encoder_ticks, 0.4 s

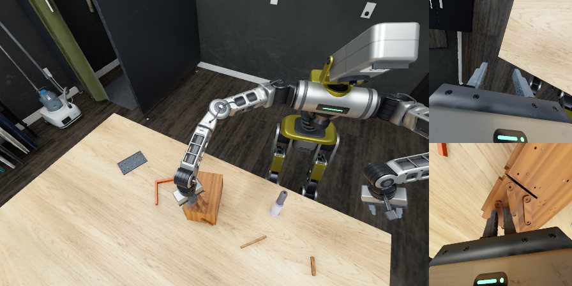R joints 99 51 -124 49 -67 74 123, 525 -493 150, 0 0 -100, -76 64 0, 13. L joints 112 28 -110 103 -89 105 59, 440 200 275, 9 52 -85, -15 -83 -53, 56. Torso joints 420. Base. Camera 838 -275 1000, -59 -19 -78, -26 96 -3
3169,2623,634,2604,1283,2887,3452,13,3318,2371,802,3215,1030,3247,2715,56,420,0,0,2048

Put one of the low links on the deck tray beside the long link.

3166,2626,636,2608,1285,2880,3453,28,3318,2370,802,3215,1030,3248,2715,56,420,0,0,2048
